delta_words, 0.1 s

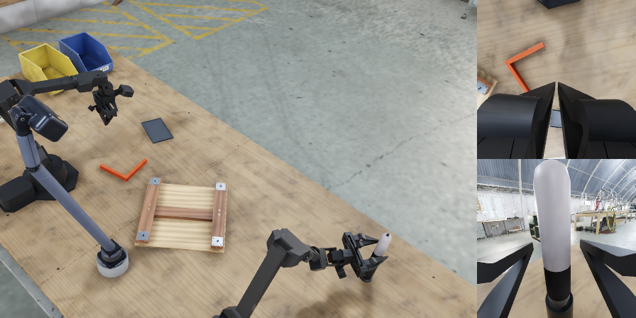R 585 1182 866, 98 -5 18, 18 0 -98, 60. L -392 1154 1365, 0 100 0, -55 0 83, 3. Camera 1339, 7 69 72, 99 -10 0

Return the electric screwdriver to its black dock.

R left 20 down 1 near 3 L right 0 tipaway 0
